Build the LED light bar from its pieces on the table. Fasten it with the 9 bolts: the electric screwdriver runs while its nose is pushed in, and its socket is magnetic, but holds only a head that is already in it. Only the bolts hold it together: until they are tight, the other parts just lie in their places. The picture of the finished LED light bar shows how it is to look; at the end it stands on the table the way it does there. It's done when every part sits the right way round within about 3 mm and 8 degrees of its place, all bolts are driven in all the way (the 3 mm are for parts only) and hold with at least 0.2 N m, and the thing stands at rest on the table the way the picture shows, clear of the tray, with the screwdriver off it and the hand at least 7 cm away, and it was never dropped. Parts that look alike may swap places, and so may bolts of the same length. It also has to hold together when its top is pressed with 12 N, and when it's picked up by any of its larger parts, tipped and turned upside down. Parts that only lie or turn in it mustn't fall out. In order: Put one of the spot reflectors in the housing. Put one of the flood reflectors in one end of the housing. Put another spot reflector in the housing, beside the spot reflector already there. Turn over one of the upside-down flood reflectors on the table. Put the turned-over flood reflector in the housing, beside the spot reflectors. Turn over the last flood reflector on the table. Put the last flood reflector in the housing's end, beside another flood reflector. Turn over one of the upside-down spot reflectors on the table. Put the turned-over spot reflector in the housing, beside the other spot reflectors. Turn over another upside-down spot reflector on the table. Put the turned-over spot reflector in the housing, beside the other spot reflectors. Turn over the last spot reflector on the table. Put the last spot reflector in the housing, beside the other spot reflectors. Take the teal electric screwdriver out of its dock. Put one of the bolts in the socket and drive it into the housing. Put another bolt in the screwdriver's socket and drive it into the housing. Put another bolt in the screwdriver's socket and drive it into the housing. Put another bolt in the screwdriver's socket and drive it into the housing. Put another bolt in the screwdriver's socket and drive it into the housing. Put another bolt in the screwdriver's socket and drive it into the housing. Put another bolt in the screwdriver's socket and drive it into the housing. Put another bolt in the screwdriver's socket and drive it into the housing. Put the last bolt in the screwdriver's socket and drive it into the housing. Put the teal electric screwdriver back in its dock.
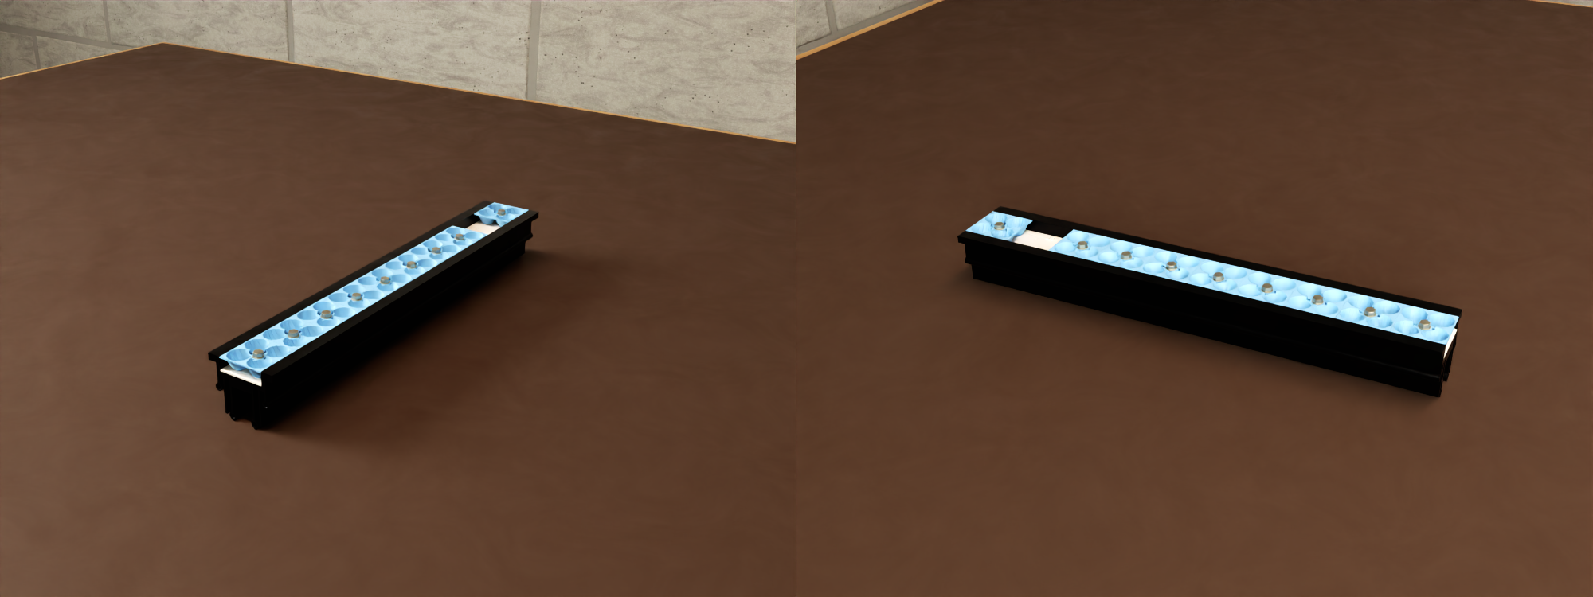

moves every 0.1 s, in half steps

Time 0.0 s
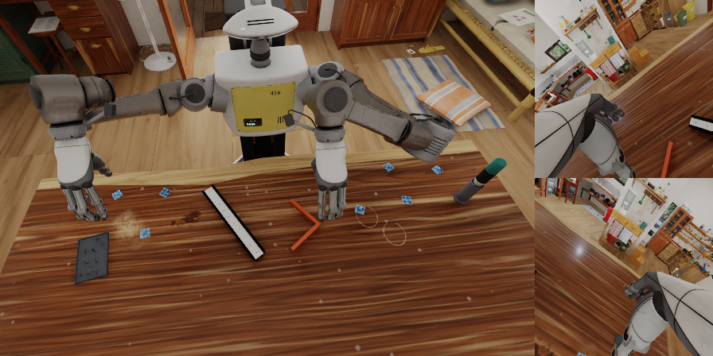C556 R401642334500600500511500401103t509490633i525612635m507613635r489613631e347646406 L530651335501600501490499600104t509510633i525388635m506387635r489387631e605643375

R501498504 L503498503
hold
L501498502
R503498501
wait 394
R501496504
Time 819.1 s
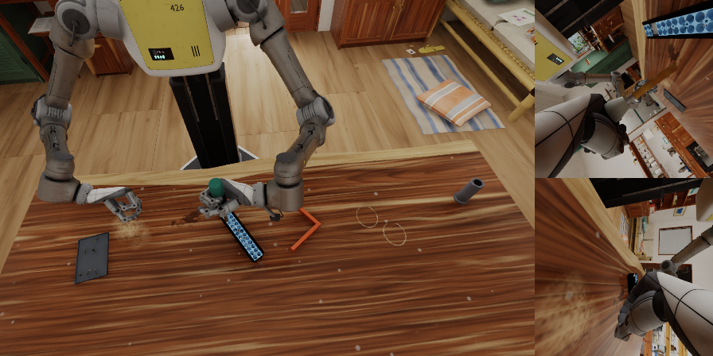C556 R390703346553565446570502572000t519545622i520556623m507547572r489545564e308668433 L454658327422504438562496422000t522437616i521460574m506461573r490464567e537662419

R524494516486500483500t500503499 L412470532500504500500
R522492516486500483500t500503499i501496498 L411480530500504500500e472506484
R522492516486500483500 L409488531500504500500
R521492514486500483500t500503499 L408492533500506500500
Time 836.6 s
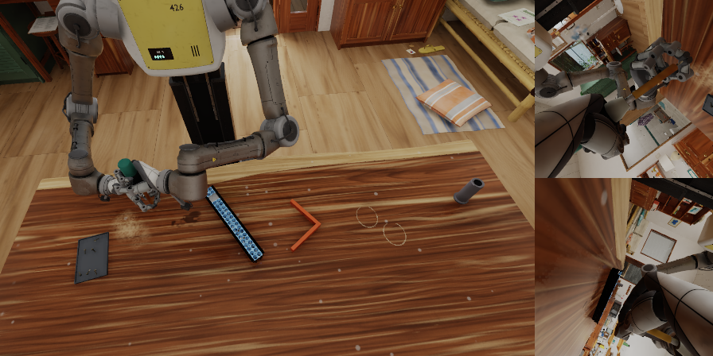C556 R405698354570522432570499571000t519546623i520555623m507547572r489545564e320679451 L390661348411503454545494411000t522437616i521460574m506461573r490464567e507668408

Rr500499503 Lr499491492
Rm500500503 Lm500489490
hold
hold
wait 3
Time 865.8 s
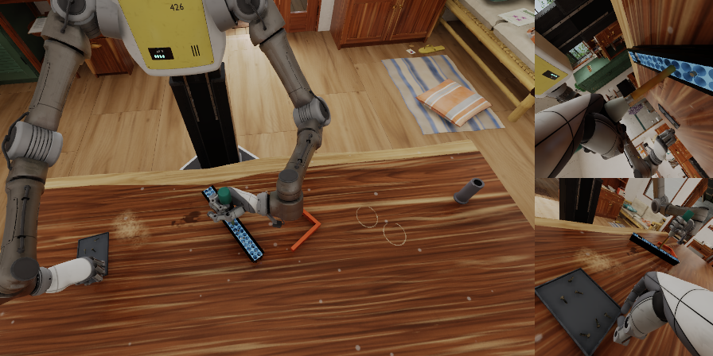C556 R365711303489599504585507551000t518540623i519562624m507547580r489543571e345636368 L455678333418505442558496418000t522437616i522460574m506461573r490464567e535666424

hold
hold
hold
hold
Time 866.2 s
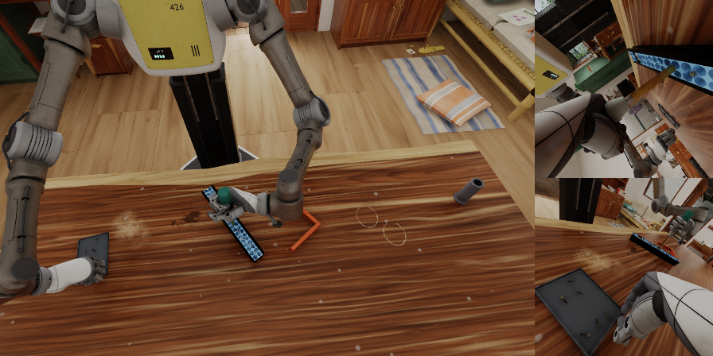C556 R365711303489599504586507551000t518540623i519562624m507547580r489543571e345636368 L455678333418505442557496418000t522437616i522460574m506461573r490464567e535666424

hold
hold
hold
hold
hold
Lm499489491
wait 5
Lm500489491
hold
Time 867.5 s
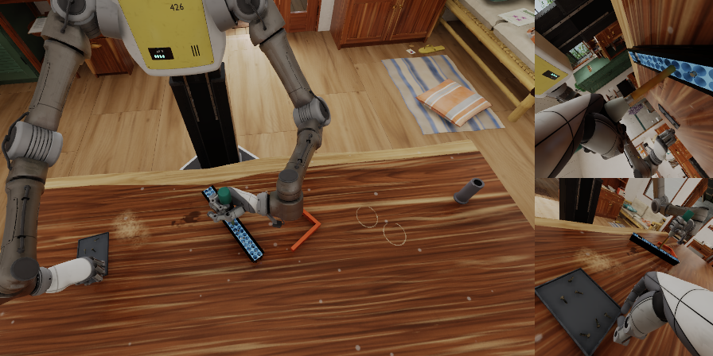C556 R365711303489599504586507551000t518540623i519562624m507547580r489543571e345636368 L455678333418505442558496418000t522437616i522460574m506461573r490464567e535666424

hold
hold
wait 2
L503500501
L503496501e503498495
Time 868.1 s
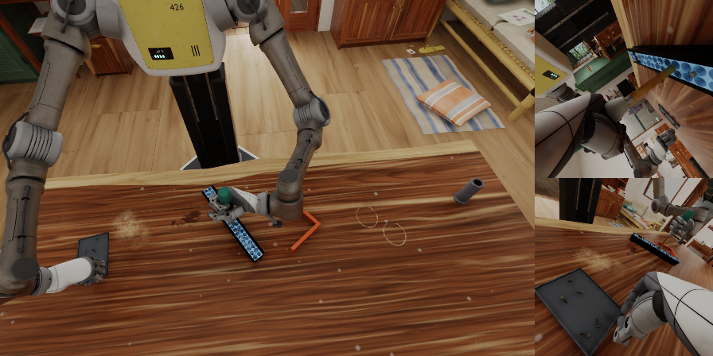C556 R365711303489599504586507551000t518540623i519562624m507547580r489543571e345636368 L455678333418505442557496418000t522437616i522460574m506461573r490464567e535666424

L503492501
L503494503m501489491
L499494509493500498500
L490494520484502490500i500493488
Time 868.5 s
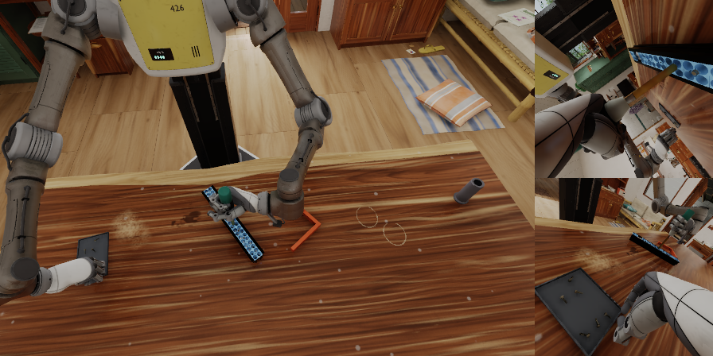C556 R365711303489599504586507551000t518540623i519562624m507547580r489543571e345636369 L455677334419504442558495419000t522437616i522460574m506461573r490464567e536666424

L483494526478502484500
L480496529475500481500
L478498530474500479500
L478500530476500478500m499490490
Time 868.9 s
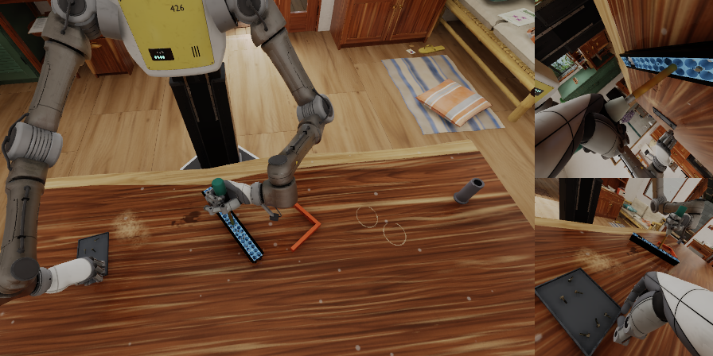C556 R365711303489599504586507551000t518540623i519562624m507547580r489543571e345636369 L451677339419503442556474421000t522437616i521460574m507461573r490464567e538667429

L480504529476500478500i500493487
L479506528479500479500
L484504522484500482500
hold
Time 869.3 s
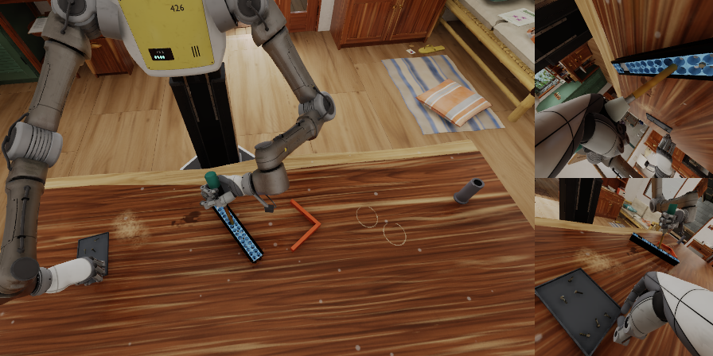C556 R365711303489599504586507551000t518540623i519562624m507547580r489543571e345636369 L447679344419504441551455427000t522437616i521460574m506461573r490464567e540667433

L501494504
L504488499502500499500
L508480493510500505500
L518474484519500513500e501486477
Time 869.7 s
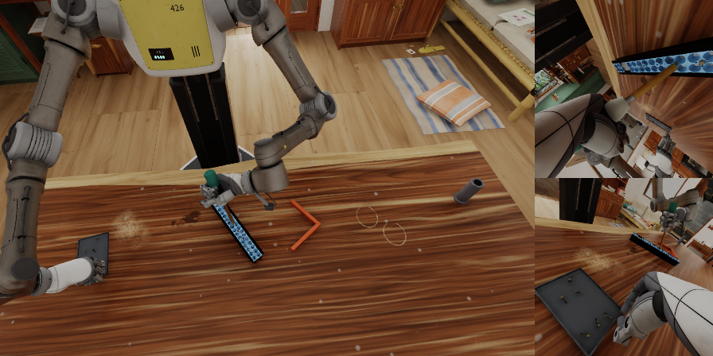C556 R365711303489599504585507551000t518540623i519562624m507547580r489543571e345636368 L448678344420505441551455427000t522437616i521460574m506461573r490464567e541666432

L527474479525500519500
L533478477529502520500
L533484477530502522500m500489491
L532490475528500521500
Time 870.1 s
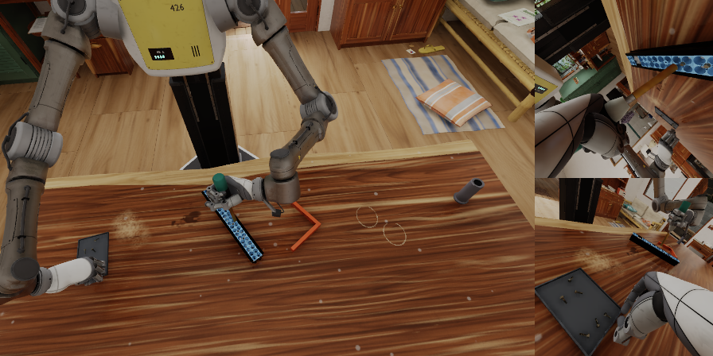C556 R365711303489599504585507551000t518540623i519562624m507547580r489543571e345636368 L454673339419505442556480420000t522437616i521460574m506461573r490464567e540664428

L525496479523500518500
L515498487514500510500
L505498494508500506500
hold
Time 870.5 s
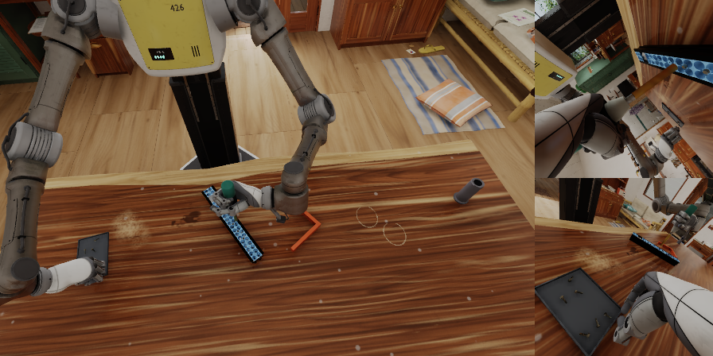C556 R365711303489599504585507551000t518540623i519562624m507547580r489543571e345636369 L458672335418503443557495418000t522437616i521460574m506461573r490464567e538664426

hold
Lr499492491
Li501494487
hold
hold
hold
hold
hold
hold
Lr499491492
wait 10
Li500494486
Lm500490490
hold
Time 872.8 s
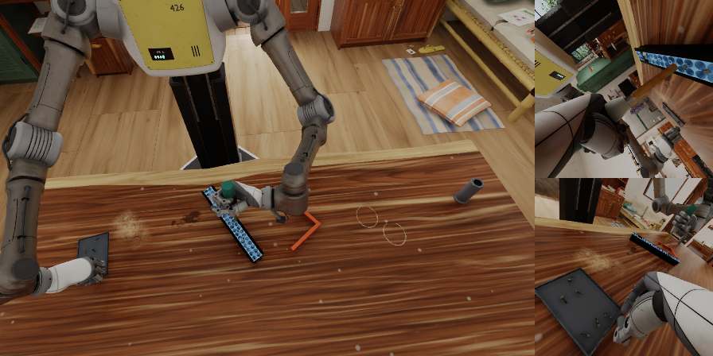C556 R365711303489599504585507551000t518540623i519562624m507547580r489543571e345636369 L458672335418503443557496418000t522437616i521460574m506461573r490464567e538665426

hold
Lr500491492
hold
hold
Lm500489491
hold
Lr499491492
hold
hold
Li500493487
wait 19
Li501493487
hold
hold
hold
hold
Lr499491493
hold
hold
hold
hold
Lm499489491r499491492
hold
hold
hold
hold
hold
Lm500489491
hold
hold
hold
Li500493487
hold
hold
hold
hold
Lm500490490
hold
hold
Lr499492491
hold
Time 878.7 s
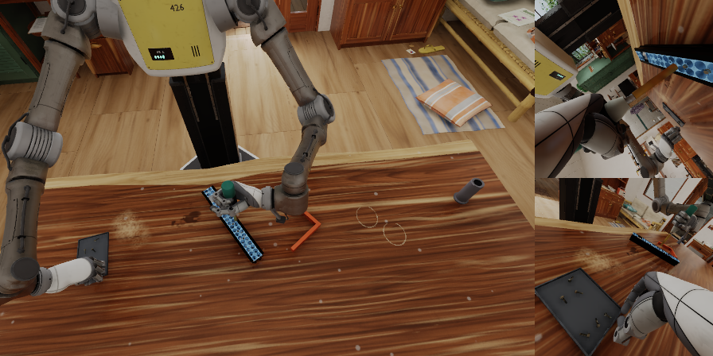C556 R365711303489599504585507551000t518540623i519562624m507547580r489543571e345636369 L458672335418503443557496418000t522437616i521460574m506461573r490464567e538665426

Lm501489491
hold
hold
Lr500491492
Lm500489491
hold
hold
hold
hold
Lm499489491
Lr499491492
hold
hold
hold
hold
hold
hold
hold
hold
Li501493487
hold
hold
hold
Lm500489491
hold
hold
hold
hold
hold
hold
hold
hold
hold
hold
hold
hold
hold
hold
hold
Lm501489490
hold
hold
hold
Li500493487
Lm500489491
hold
Lm499489491
hold
hold
hold
Lr499491492
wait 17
Lm500489490
hold
hold
hold
hold
hold
hold
hold
hold
hold
hold
hold
hold
hold
Li501493487
Lm501489491
hold
hold
Lm500489491
hold
hold
hold
hold
Lm499489491
hold
